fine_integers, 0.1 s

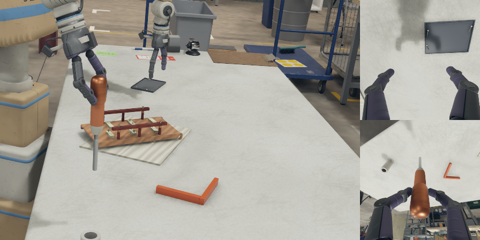R 535 -560 312, 42 -3 -91, 6 100 0, 29, tips 0 -23 145, 0 22 145. L 389 384 98, 0 0 -100, 6 100 0, 114, tips 0 66 146, 0 -65 147. Base. Camera 994 -1688 739, -22 91 -36, 96 27 9
53474,-55985,31157,822,27024,-195,2889,0,-2308,14479,0,2241,14516,38921,38394,9844,953,31379,-32,11419,0,6585,14612,0,-6494,14677,0,0,0

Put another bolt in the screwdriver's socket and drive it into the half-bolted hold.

53453,-55916,31284,823,27020,-192,1397,0,-71,13581,0,-980,13061,38900,38459,9828,958,31378,-30,11418,0,6506,14619,0,-6459,14655,-1608,4254,0
